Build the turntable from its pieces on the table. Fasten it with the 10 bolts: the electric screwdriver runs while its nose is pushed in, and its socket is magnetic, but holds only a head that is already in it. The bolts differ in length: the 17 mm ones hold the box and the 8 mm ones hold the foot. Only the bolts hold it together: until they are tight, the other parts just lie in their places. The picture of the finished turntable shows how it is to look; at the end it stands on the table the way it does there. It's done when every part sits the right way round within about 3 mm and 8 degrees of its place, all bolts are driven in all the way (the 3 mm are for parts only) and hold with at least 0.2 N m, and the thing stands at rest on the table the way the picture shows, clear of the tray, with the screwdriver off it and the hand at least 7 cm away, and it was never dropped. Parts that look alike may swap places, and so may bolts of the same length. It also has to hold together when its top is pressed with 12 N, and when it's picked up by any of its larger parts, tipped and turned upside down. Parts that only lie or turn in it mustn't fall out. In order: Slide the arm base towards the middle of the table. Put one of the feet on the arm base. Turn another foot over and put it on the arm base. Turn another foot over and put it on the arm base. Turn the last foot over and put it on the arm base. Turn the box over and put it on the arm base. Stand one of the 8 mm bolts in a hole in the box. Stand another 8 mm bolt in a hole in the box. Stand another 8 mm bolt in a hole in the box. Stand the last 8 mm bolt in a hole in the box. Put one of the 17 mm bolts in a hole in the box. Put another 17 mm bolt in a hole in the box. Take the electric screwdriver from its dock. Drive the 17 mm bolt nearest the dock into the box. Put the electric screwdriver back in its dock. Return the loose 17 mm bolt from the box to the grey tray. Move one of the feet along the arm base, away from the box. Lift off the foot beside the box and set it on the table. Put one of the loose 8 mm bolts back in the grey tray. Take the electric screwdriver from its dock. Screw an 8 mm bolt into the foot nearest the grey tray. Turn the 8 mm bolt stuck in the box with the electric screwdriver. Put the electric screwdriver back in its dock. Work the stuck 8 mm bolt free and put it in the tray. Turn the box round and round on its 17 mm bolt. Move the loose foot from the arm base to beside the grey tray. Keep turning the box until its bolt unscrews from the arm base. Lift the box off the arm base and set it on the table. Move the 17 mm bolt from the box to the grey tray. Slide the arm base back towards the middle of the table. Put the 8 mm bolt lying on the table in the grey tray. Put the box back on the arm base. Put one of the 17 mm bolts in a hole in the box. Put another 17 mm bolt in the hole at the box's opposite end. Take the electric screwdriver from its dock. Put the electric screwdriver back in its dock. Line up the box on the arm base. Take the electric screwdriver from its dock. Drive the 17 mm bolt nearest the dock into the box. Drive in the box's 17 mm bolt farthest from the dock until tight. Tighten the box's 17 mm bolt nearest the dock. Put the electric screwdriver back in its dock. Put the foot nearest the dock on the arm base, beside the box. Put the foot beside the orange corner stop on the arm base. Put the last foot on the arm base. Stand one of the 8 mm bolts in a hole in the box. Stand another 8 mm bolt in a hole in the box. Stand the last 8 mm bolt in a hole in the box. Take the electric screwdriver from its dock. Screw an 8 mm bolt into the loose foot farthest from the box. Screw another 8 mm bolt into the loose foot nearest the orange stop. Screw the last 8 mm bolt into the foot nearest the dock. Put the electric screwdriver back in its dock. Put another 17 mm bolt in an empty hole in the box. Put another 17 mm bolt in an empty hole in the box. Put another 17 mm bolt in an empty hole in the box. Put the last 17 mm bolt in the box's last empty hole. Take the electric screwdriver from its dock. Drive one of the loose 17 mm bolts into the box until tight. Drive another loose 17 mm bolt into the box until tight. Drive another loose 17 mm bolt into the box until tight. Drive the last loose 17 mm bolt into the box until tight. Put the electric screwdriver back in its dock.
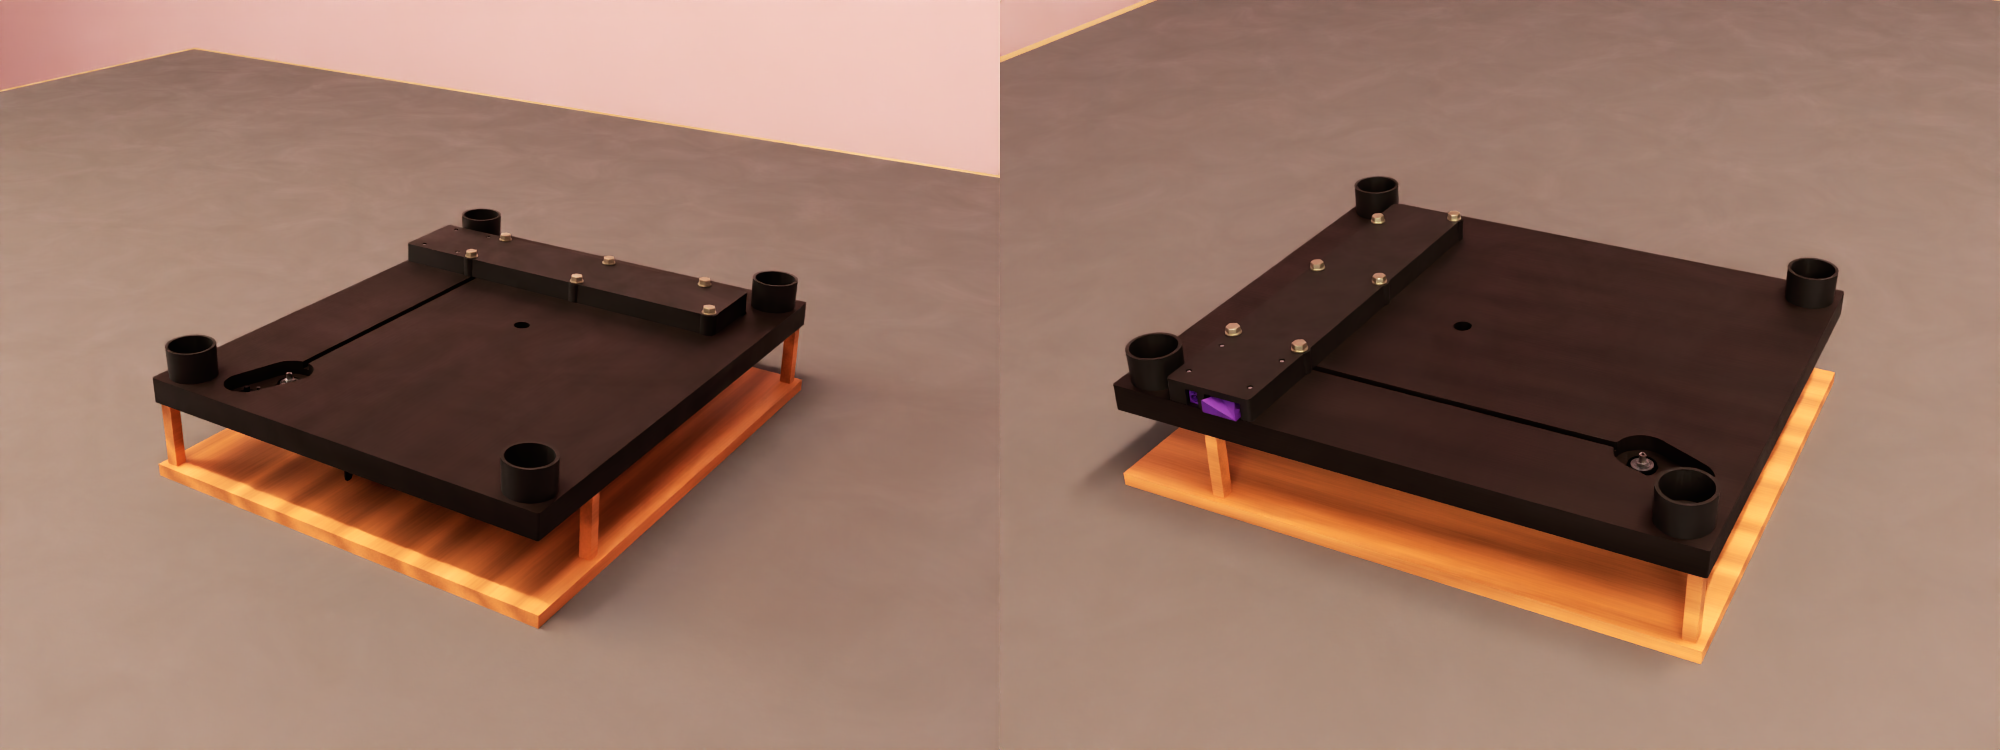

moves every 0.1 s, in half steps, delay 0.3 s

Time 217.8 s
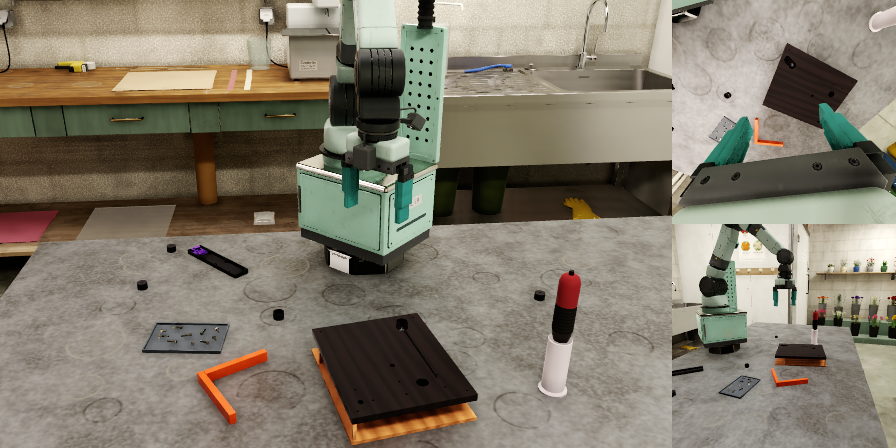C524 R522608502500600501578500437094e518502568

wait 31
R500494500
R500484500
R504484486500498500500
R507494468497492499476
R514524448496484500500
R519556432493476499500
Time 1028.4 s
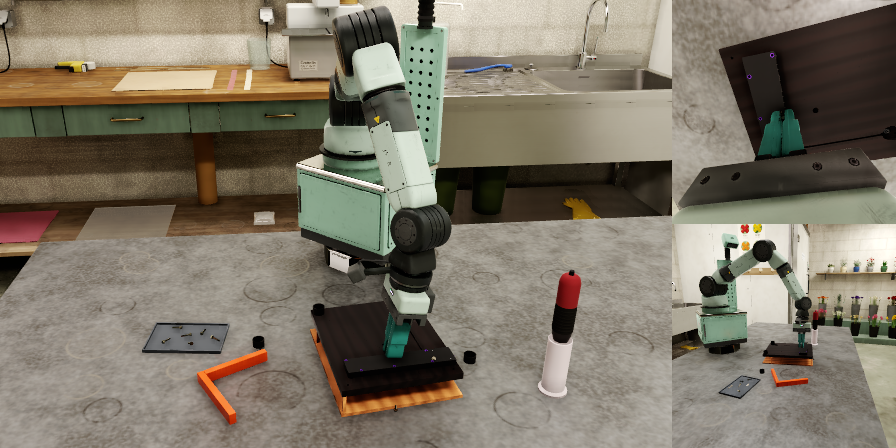C524 R529664480484599497479499598006e518541527

hold
hold
hold
hold
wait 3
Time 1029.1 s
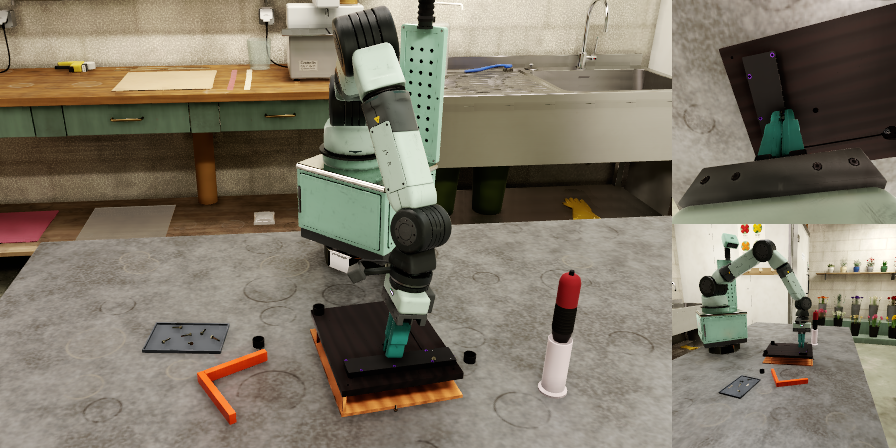C524 R529664480484599497479499598006e517541527

hold
hold
hold
hold
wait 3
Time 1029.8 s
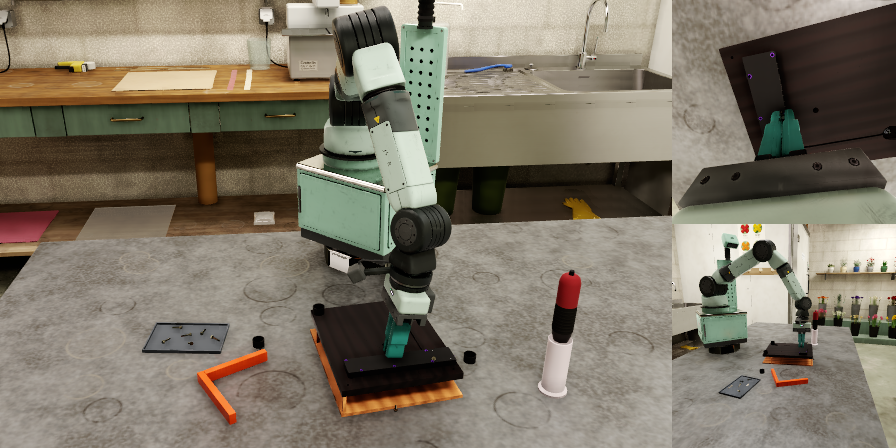C524 R529664480484599497479499598006e518541527

hold
hold
hold
hold
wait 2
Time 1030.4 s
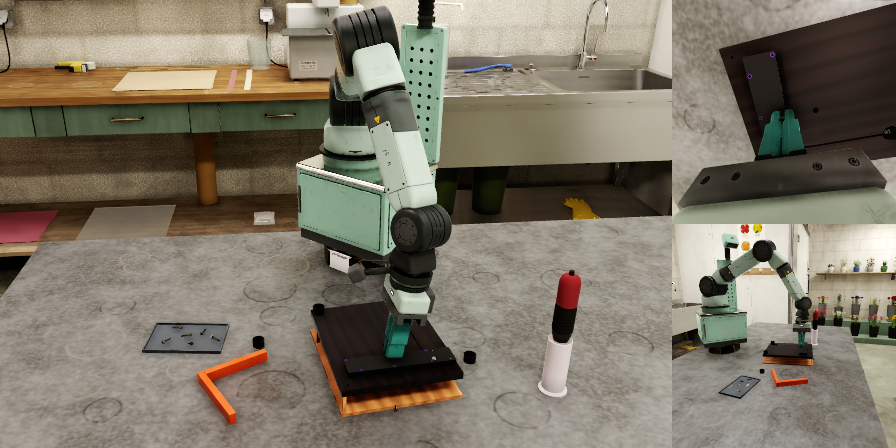C524 R530664480484599497479500598006e518541527

hold
hold
hold
hold
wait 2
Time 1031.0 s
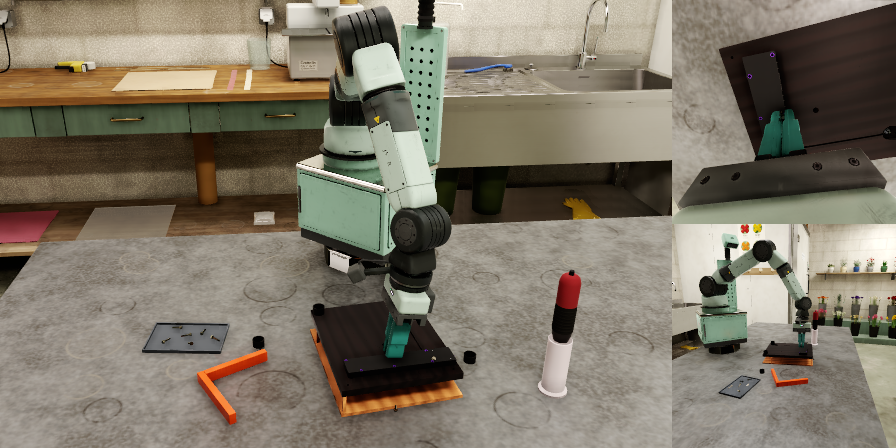C524 R530664480484599497479500598006e518541527

hold
hold
hold
hold
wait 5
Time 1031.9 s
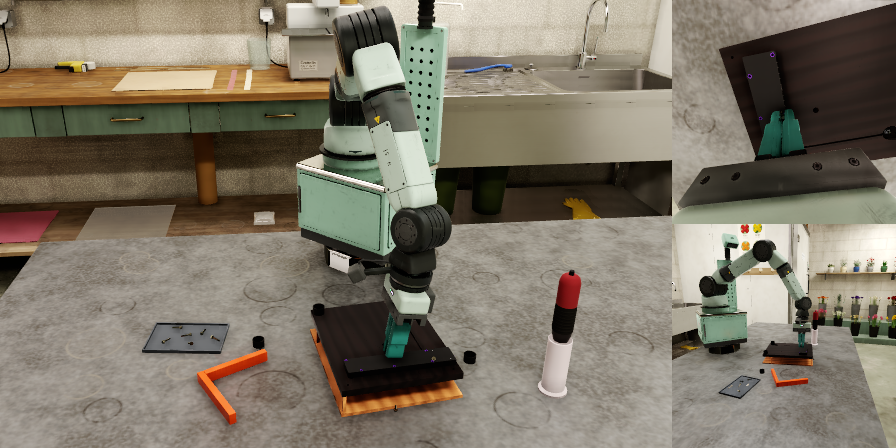C524 R530664480484599497479500598006e517541527

hold
hold
hold
hold
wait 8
